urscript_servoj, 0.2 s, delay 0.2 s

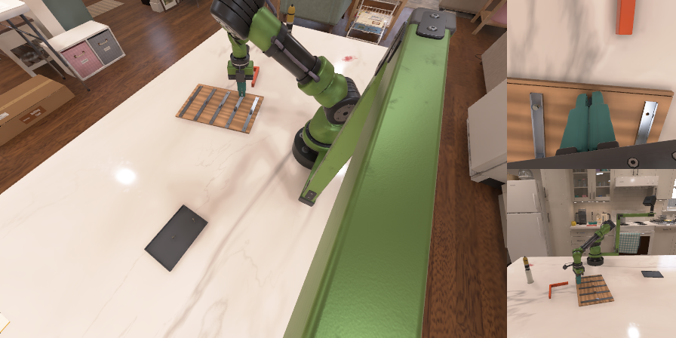R joints -30 51 -64 112 39 66 163, 377 -123 24, 1 -1 -100, -89 -46 0, 5. Camera 12 442 530, 24 -44 -87, -88 -48 0
servoj([-0.5323, 0.8987, -1.1184, 1.9476, 0.6874, 1.1437, 2.8406])
rq_move(242)

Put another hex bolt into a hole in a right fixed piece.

servoj([-0.5775, 0.9743, -1.1996, 1.9489, 0.7391, 1.2302, 2.8652])
rq_move(246)
